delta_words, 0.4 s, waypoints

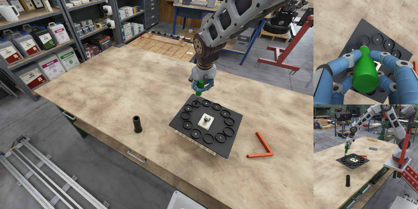R 210 415 488, 18 95 25, 98 -18 -4, 11, tips 21 -14 144, 18 13 144, -18 4 141, -18 -5 142. Base. Head 30 48. Camera 684, 0 74 67, 100 0 0

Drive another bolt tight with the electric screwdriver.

R right 1 down 5 away 1 close 11t497526485i500461474m500471478r500531477
